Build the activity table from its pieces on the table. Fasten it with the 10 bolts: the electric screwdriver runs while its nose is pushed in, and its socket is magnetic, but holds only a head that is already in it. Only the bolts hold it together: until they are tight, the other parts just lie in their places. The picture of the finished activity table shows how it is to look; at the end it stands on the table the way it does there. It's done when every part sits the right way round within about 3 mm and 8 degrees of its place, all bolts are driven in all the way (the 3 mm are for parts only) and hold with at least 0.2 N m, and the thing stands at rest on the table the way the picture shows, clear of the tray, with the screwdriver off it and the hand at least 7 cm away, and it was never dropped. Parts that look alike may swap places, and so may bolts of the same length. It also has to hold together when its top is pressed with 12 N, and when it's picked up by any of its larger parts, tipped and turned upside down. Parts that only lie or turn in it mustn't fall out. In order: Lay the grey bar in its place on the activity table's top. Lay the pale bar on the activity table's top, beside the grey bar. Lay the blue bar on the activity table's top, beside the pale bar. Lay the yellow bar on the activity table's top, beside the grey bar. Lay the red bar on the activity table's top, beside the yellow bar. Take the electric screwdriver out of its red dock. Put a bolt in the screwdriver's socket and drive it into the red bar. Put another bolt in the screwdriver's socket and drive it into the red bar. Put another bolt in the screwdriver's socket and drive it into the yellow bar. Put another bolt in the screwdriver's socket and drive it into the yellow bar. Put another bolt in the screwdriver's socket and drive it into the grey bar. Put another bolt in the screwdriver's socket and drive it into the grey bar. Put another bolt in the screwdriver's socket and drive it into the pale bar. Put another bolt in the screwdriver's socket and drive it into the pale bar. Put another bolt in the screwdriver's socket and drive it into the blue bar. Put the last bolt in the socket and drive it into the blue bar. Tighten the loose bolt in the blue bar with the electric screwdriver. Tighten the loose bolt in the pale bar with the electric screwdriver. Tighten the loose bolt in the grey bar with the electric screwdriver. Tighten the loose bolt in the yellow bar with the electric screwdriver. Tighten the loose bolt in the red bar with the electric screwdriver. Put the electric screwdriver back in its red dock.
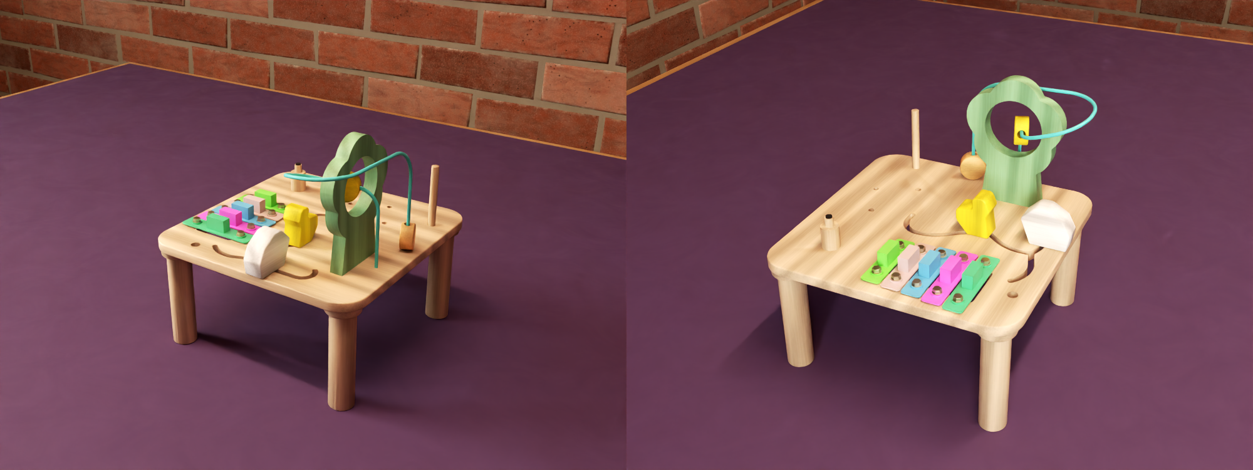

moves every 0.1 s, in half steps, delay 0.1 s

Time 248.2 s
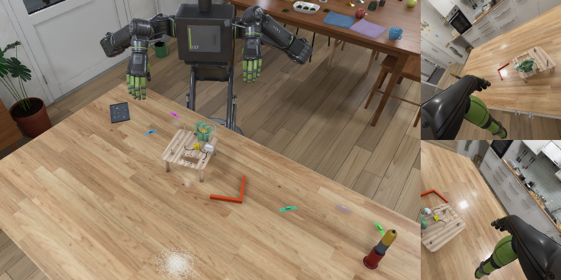C545 R431693516500600500491500400096t515488623i521606624m504606625r487607622l472604602e386685584 L533694543500600500509500600096t515512623i521394624m504394625r487393622l472396602e595693577

R499498503 L499498503
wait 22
R501500502 L501500502
R501508502 L501508502
R499520503e502524499 L499520503e499522498
R499522503 L499524503
R499514503 L499514503
hold
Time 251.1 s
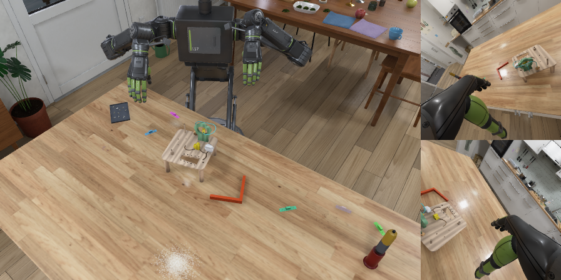C545 R431697516500600501491501400096t515488623i521606624m504606625r487607622l472604602e386689584 L533699543500600501509499600096t515512623i521394624m504394625r487393622l472396602e595697577

hold
hold
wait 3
E508497
E532488
E564477
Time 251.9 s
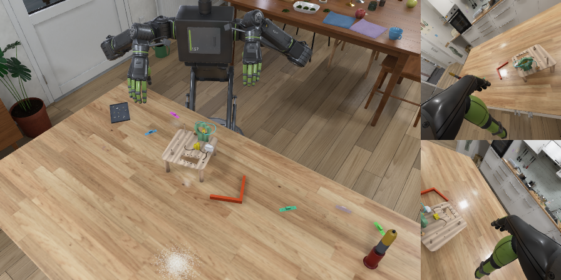C545 R431697516500600500491500400096t515488623i521606624m504606625r487607622l472604602e386689584 L533699543500600500509500600096t515512623i521394624m504394625r487393622l472396602e595697577

E591467
E601463
E589467
E559478
hold
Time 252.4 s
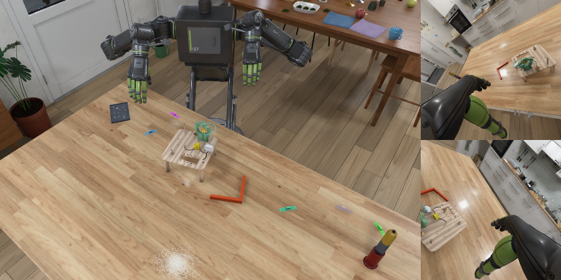C545 R431697516500600500491500400096t515488623i521606624m504606625r487607622l472604602e386689584 L533699543500600500509500600096t515512623i521394624m504394625r487393622l472396602e595697577

hold
hold
hold
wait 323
B501502498
B504509490
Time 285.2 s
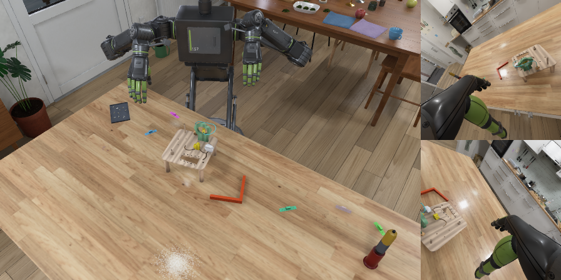C545 R431697516500600500491500400096t515488623i521606624m504606625r487607622l472604602e386689584 L533699543500600500509500600096t515512623i521394624m504394625r487393622l472396602e595697577

B511522477
L506500498 B518535464
B523545454
B526551448
B526551448
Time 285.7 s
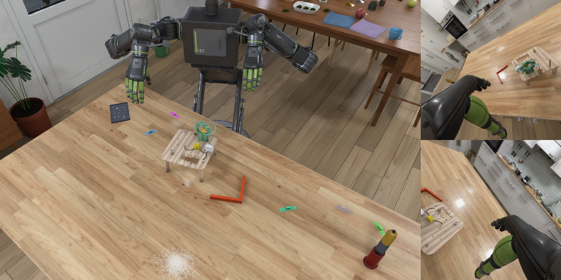C545 R430697514500600500481500402096t515488623i521606624m504606625r487607622l472604602e393689586 L535698531500600500519500598096t515512623i521394624m504394625r487393622l472396602e600697559

B524548451
B520540458
B515529469
B508516483
B503508492
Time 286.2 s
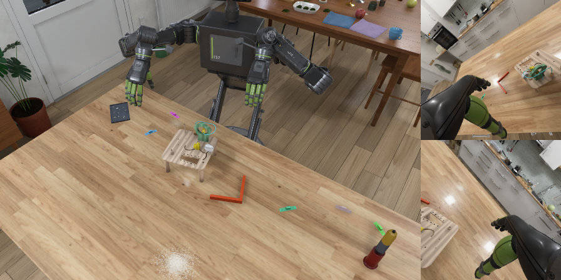C545 R431697510500600500465500406096t515488623i521606624m504606625r487607622l472604602e404689589 L536699509500600501535499594096t515512623i521394624m504394625r487393622l472396602e604696527

B502512488
B503525477
B506538465
B508548457
B510554452
